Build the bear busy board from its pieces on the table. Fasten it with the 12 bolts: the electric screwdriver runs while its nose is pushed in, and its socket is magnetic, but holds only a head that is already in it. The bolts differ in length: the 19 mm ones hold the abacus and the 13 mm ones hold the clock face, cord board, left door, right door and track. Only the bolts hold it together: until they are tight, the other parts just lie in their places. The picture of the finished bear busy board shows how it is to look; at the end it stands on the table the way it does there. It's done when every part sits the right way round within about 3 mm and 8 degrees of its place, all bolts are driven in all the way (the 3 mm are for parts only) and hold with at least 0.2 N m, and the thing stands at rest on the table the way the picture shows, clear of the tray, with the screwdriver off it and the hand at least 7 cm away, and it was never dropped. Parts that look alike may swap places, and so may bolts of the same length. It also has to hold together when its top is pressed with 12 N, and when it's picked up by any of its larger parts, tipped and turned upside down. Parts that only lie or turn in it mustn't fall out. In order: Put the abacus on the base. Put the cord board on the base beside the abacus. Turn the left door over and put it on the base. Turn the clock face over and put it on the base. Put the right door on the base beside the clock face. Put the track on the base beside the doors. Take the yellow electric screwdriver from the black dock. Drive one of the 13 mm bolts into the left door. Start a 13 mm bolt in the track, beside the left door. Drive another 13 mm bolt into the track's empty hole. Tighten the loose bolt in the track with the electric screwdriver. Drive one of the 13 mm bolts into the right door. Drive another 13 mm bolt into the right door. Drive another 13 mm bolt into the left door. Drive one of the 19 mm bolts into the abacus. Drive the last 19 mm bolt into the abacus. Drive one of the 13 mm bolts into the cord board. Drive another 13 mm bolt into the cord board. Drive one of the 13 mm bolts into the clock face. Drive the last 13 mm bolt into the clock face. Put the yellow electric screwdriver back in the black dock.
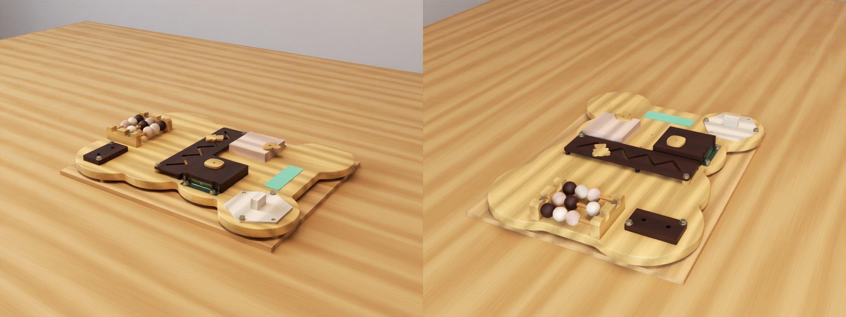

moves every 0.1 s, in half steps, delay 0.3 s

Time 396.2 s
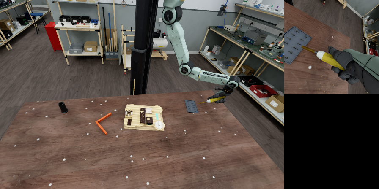C542 R673693431501588453522545586000t579615595i528545593m507540572r486538563e601635480

R473534513496506514500i500500496r498504496
R485534506
R496526502m500503496
R500512500501500502500
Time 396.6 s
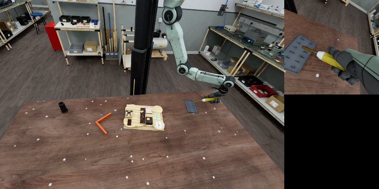C542 R664699435489586450521551583000t579615595i528545593m507539572r486538562e598638485

hold
R501498502
Ri500499496
hold
